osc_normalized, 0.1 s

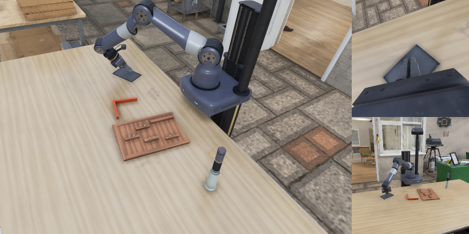R 317 -404 798, -64 15 -75, 11 99 10, 6. Base. Camera 844 817 1641, -44 -59 -68, -84 54 8

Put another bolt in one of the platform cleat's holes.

[0.014, 0.115, 0.038, 0.144, -0.059, 0.120, 1.00, 0.000, 0.000, 0.000]
